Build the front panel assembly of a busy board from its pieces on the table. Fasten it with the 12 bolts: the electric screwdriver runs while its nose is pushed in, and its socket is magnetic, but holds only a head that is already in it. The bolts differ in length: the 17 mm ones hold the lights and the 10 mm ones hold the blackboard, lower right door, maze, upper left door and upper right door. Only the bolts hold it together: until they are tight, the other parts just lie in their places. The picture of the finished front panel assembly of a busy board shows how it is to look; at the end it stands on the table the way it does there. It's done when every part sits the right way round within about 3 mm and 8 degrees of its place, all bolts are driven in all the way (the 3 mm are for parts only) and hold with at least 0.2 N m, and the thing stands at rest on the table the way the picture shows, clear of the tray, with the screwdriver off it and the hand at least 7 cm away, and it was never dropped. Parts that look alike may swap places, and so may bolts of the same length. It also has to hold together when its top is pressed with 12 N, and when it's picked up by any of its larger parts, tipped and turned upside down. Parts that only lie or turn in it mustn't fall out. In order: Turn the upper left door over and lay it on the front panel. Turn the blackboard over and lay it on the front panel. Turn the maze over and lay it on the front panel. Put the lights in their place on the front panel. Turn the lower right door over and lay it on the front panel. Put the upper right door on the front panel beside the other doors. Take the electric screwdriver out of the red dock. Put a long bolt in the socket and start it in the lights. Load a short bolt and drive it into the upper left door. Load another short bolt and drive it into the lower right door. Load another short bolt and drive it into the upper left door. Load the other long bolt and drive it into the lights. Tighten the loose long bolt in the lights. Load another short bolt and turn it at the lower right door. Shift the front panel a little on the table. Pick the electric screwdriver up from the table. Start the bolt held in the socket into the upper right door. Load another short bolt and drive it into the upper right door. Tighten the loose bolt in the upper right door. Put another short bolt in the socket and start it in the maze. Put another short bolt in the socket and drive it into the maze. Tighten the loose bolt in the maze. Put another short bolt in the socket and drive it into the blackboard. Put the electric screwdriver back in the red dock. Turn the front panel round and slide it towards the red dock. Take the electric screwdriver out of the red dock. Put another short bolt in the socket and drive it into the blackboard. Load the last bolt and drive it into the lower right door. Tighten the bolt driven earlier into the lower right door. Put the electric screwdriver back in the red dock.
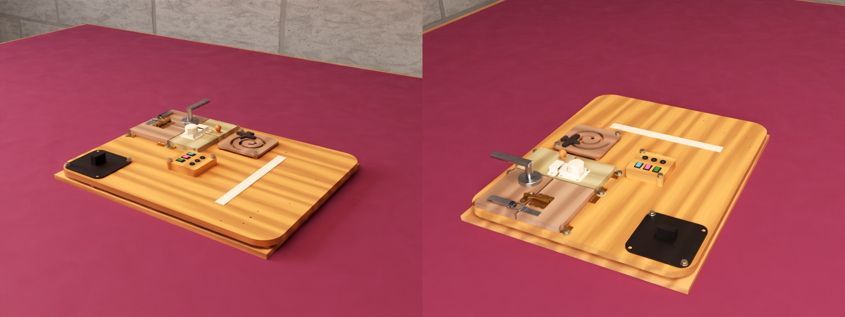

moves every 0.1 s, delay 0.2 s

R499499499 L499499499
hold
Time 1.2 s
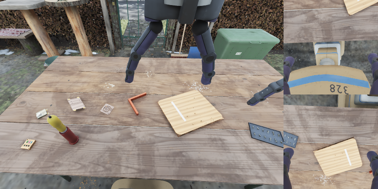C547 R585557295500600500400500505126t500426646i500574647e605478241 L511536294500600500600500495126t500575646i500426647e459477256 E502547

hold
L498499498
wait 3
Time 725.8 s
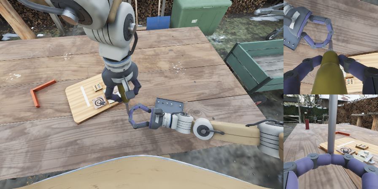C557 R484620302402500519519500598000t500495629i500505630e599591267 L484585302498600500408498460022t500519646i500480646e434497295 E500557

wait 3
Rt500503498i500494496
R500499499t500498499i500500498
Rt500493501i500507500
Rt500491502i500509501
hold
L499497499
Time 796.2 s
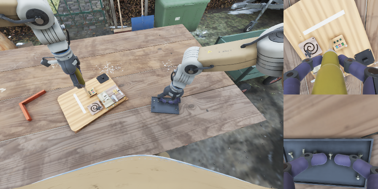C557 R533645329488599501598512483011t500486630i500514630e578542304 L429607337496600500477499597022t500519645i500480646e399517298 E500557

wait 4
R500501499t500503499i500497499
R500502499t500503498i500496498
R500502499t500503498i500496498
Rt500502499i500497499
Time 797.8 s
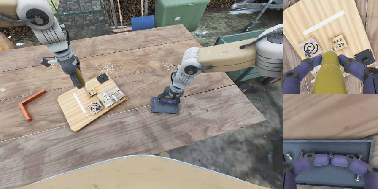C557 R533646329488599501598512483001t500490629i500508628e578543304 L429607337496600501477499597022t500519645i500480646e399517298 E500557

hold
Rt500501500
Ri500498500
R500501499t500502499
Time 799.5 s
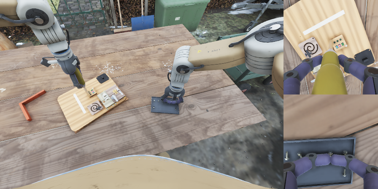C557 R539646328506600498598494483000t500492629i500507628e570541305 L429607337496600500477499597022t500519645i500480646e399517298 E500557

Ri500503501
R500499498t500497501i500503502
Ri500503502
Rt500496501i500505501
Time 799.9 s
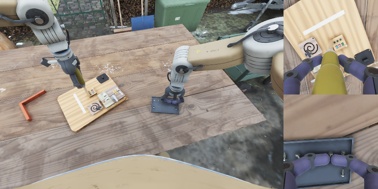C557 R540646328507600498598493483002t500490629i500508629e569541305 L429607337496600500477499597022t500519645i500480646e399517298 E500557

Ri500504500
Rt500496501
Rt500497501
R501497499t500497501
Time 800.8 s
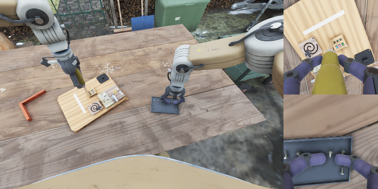C557 R540644328506600498598493483014t500484630i500514630e570540305 L429607337496600500477499597022t500519645i500480646e399517298 E500557

hold
hold
hold
hold
hold
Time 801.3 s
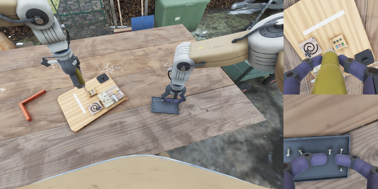C557 R540642328507600498598493483012t500486630i500514630e570539305 L429607337496600500477499597022t500519645i500480646e399517298 E500557

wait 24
R501501499500505500500
R501503500500512500500
R501504500500515500500
R501503499500515500500
R501502499500510500500
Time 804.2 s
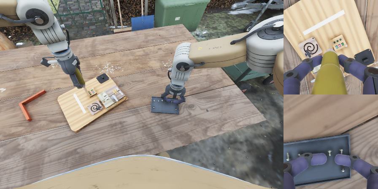C557 R540643328506600497596493472012t500486630i500514630e570540305 L429607337496600500477499597022t500519645i500480646e399517298 E500557

R501502499500504500500
R501502499
R500502499
R500501499
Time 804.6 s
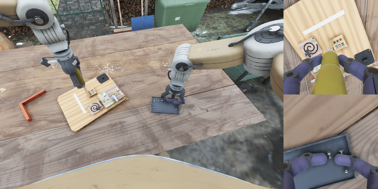C557 R540645328506600496592493461012t500486630i500514630e570542304 L429607337496600500477499597022t500519645i500480646e399517298 E500557

R500499499 L500499499
hold
Rt500499500
hold
hold
R501498498t500499501
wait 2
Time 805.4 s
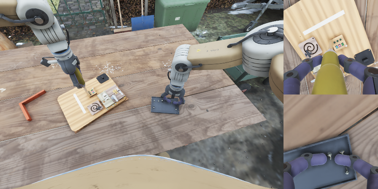C557 R540646328506600496592493461012t500486630i500514630e570543304 L429607337496600500477499597022t500519645i500480646e399517298 E500557

R501500499t500501499i500499499
R500502499t500503498i500496498
R500502499
R501502498i500496499
Rt500501500
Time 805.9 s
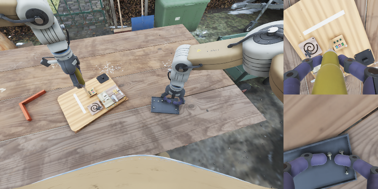C557 R540646328506600496592493461010t500486629i500513629e570543304 L429607337496600500477499597022t500519645i500480646e399517298 E500557

Rt500501501
hold
Rt500501501i500499500
Rt500501501i500498500
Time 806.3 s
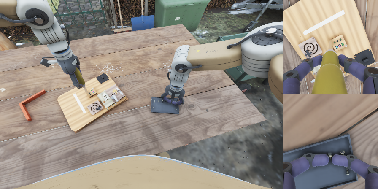C557 R540646328506600496592493461004t500489627i500509628e570543304 L429607337496600500477499597022t500519645i500480646e399517298 E500557

Rt500501501
Rt500501501i500498500
Rt500501501
Rt500501501i500498500
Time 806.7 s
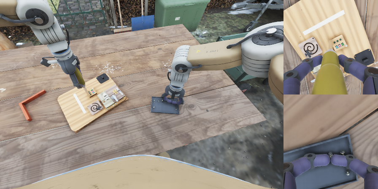C557 R540646328506600496592493461000t500491627i500508628e570543304 L429607337496600500477499597022t500519645i500480646e399517298 E500557

Rt500501501
Rt500501501
Ri500498499
Rt500501501
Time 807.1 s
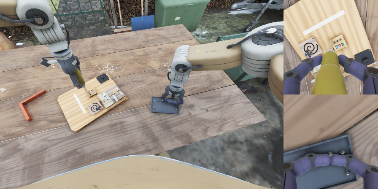C557 R540646328506600496592493461000t500492627i500507629e570543304 L429607337496600500477499597022t500519645i500480646e399517298 E500557

hold
hold
Ri500497499
Rt500502500
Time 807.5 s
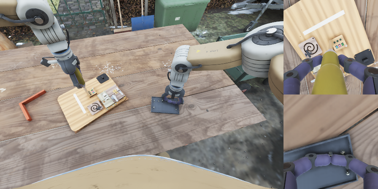C557 R540646328506600496592493461000t500492628i500507629e570543304 L429607337496600500477499597022t500519645i500480646e399517298 E500557

R502499499t500503499i500495497
R502496499i500494497
R501493498t500503499
R500489498t500504499
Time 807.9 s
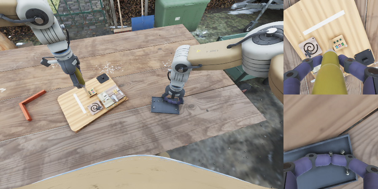C557 R540646328506600496592493461000t500492628i500507629e570543304 L429607337496600500477499597022t500519645i500480646e399517298 E500557

R500487499i500494497
R501486499t500504498
R501490499i500493496
hold
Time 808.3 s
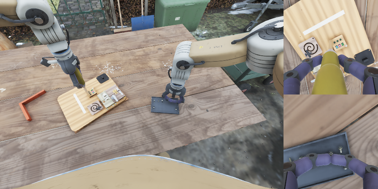C557 R540642328506600496592493461000t500493629i500507630e571541305 L429607337496600500477499597022t500519645i500480646e399517298 E500557

R500498499
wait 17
Rt500504497
hold
hold
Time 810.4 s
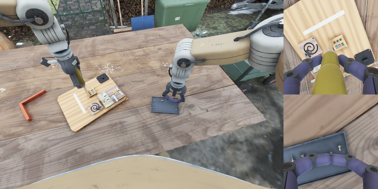C557 R540640328506600496592493461000t500493629i500507630e571539305 L429607337496600500477499597022t500519645i500480646e399517298 E500557

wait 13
R500498499 L501498498
R501493498500501500500 L501496499
R501487498500503500500 L500493499t500470483
R501482498501509500500i500494497 L501486499e504491499
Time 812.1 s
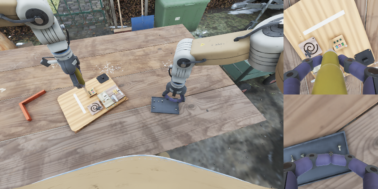C557 R540640328506600496592493461000t500493629i500507630e571539305 L429607336496600500477499597022t500519645i500480646e399517298 E500557

R501480498501518500500 L502480498500499500500e505484497
R500485497501529500500 L504478496500498500500t500470484
R499491497502537500500 L505481495500497500500
R499495497502541500500 L506487495500496500500
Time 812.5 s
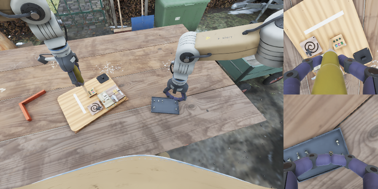C557 R540634328506600497587493452000t500493629i500507630e574535304 L429603336496600501477499597022t500519645i500480646e400513296 E500557

R500497497502544500500e502502500 L508491494500495500500e505493499
R500497497501545500500 L508493493500494500500
R499497497501544501500e502500500 L508494493501494500500e505494499
R499497497501544501500 L508495493500494500500
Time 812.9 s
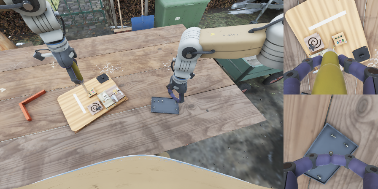C557 R539631327504600497541496409000t500493629i500507630e577536304 L431597335496600500471499596022t500519645i500480646e400509295 E500557

R500497497501545500500e503501500 L508494493500494499500
R500497497500544500500e501498500 L508494493500495499500e502498501
R499496496500544500500 L507495493500495500500
R499496497500545501500e503502499 L508494493501494500500
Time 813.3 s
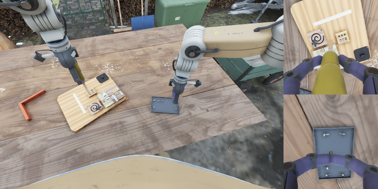C557 R538629327501600497476498403000t500493629i500507630e579535304 L434594332497600501462498593022t500519645i500480646e401507294 E500557

R500499496500544501500e503501500 L508497492500494500500
R499497497499543501500 L508495494500494499500
R498497497499544500500e502501500 L507495493500494499500e505499498
R498496497499545500500 L507493494501494500500
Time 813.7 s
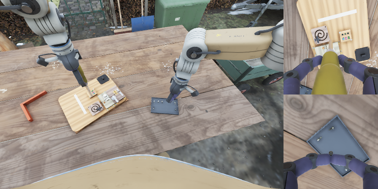C557 R538631327499600497422497438000t500493629i500507630e580538304 L437596330497600501455497589022t500519645i500480646e402508295 E500557

R499497496498544501500e503502499 L507495493500495500500e507495499
R499496497498545501500e502498499 L509494493500495500500
R499497497498544500500 L508495493500494500500
R499498497498544500500 L508495493500494499500
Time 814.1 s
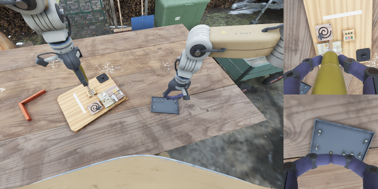C557 R537628326497600497400497491000t500493629i500507630e583537303 L440593328497600501448497585022t500519645i500480646e403504294 E500557

R499498497497545501500e504501500 L507496493500494499500
R499496497497544501500 L508494494501495500500
R498496496497543501500 L507494493500495500500
R496496496496538502500 L508493493500494500500
